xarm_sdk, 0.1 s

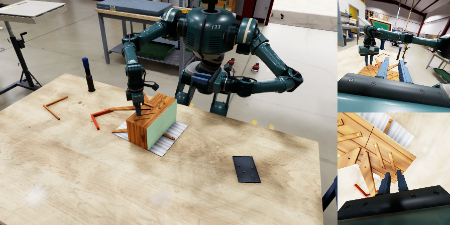R 598 -133 200, 0 0 -100, 77 64 0, 18. L 458 82 365, 0 -100 -1, -100 0 0, 26. Base. Camera 1320 350 860, -72 -33 -61, -42 91 1
right.set_servo_cartesian([597.8, -132.9, 200.3, -180.0, -0.3, 129.9])
right.set_gripper_position(141)
left.set_servo_cartesian([458.4, 82.3, 364.7, -156.3, -89.6, -113.7])
left.set_gripper_position(200)
base.move(0.0, 0.0, 0.0)

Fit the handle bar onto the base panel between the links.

right.set_servo_cartesian([597.8, -133.0, 200.2, -180.0, -0.3, 129.8])
left.set_servo_cartesian([458.4, 82.2, 364.7, -152.3, -89.6, -117.8])
base.move(-0.1, -4.3, 0.0)
